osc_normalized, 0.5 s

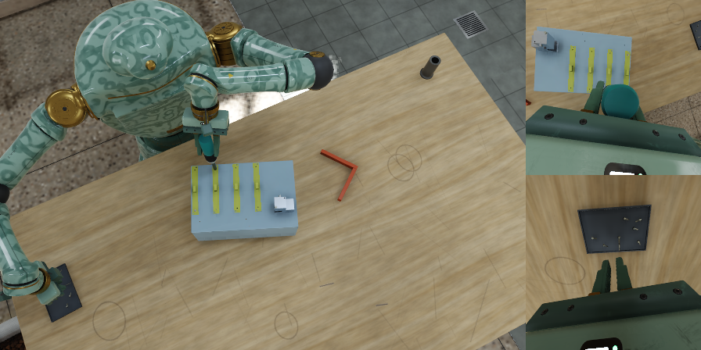R 523 -483 90, 0 0 -100, -97 -23 0, 11. L 407 59 296, 41 -23 -88, -51 -86 -1, 33. Base. Camera 863 8 1384, -29 13 -95, 43 90 0

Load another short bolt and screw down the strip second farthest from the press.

[0.000, 0.000, 0.000, 0.000, 0.000, 0.000, 0.79, 0.003, 0.000, -0.024, 0.000, 0.000, 0.000, 0.99, 0.000, 0.000, 0.000]
